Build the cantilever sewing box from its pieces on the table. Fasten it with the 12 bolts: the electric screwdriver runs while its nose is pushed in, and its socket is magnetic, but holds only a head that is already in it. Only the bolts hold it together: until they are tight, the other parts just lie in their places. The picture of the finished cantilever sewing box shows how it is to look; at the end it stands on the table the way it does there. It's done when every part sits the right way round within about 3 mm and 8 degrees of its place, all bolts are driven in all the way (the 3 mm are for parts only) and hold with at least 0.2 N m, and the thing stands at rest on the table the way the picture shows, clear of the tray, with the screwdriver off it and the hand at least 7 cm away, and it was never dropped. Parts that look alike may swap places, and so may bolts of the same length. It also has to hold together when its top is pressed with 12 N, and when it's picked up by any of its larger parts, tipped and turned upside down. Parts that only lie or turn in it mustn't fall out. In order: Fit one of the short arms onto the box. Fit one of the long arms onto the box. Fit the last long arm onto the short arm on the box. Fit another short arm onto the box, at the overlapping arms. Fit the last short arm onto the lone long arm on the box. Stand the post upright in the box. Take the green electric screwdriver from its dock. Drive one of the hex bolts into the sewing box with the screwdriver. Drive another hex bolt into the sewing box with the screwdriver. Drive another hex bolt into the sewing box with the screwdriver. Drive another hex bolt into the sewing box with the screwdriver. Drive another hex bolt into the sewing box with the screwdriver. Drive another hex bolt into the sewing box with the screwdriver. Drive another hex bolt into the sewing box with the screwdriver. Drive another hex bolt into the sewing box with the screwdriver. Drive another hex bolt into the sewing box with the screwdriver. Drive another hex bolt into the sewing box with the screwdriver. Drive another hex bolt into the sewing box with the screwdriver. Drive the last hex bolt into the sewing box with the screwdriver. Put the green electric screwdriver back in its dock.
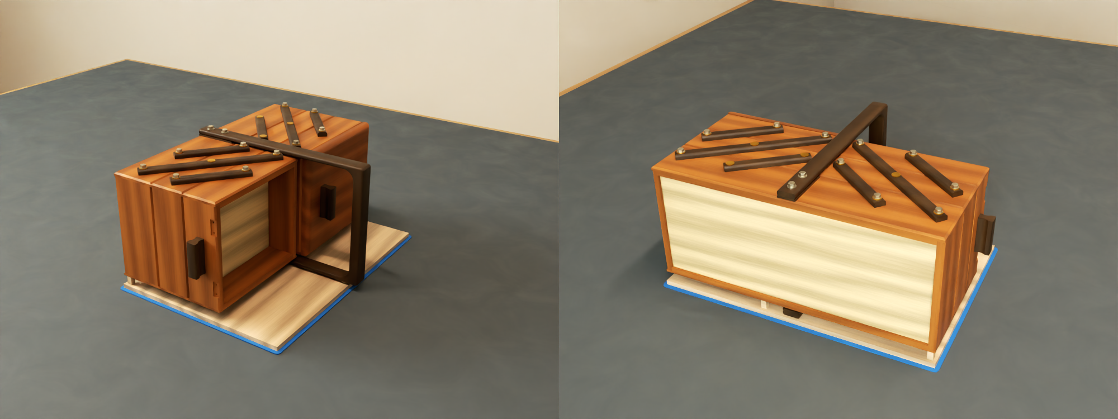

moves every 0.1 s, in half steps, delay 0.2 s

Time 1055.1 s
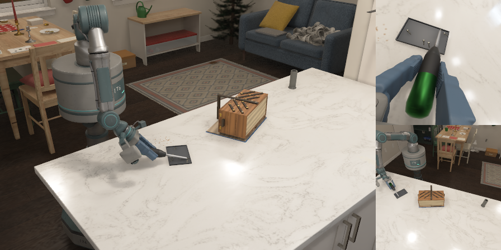C528 R464718590566575511516500401036e410581617

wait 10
R500498503
hold
R500500503
R502500504
hold
R503500502
hold
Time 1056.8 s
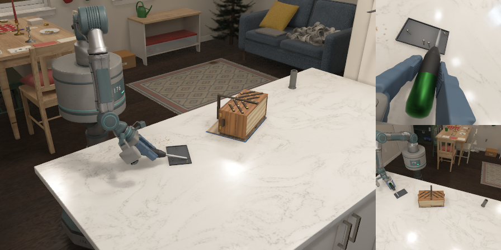C528 R464718591566574511516501401036e410582617

hold
R502500504
R504500505
hold
hold
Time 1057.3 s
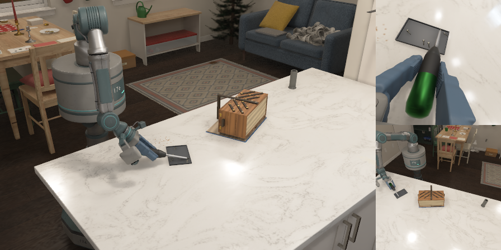C528 R464718591566574511516501401036e410582617

hold
R503502502
R503500502
hold
hold
